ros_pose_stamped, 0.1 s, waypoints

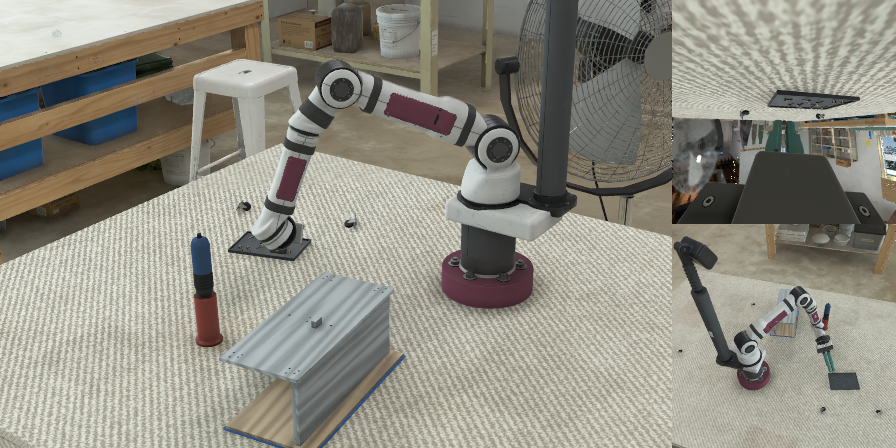R 118 -386 54, -73 -50 -46, 52 -85 9, 6. Camera 1475 824 887, -71 -57 -41, -61 79 -3
pose: {position: {x: 0.1182, y: -0.3858, z: 0.0540}, orientation: {x: 0.829, y: 0.207, z: -0.488, w: 0.179}}
gripper: {position: 0.0061}

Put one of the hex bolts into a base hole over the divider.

pose: {position: {x: 0.1577, y: -0.3655, z: 0.0667}, orientation: {x: 0.865, y: 0.160, z: -0.435, w: 0.191}}
gripper: {position: 0.0038}
